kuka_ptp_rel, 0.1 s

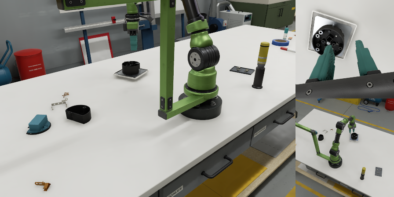R joints 4 21 4 95 -24 77 -69, 425 -9 930, -1 -1 -100, -75 67 0, 40. Camera -573 751 1269, 69 -58 -44, -65 -76 -2

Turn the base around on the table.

PTP_REL {A1 0.83, A2 2.07, A3 0.92, A4 0.20, A5 0.51, A6 -2.78, A7 -3.80}
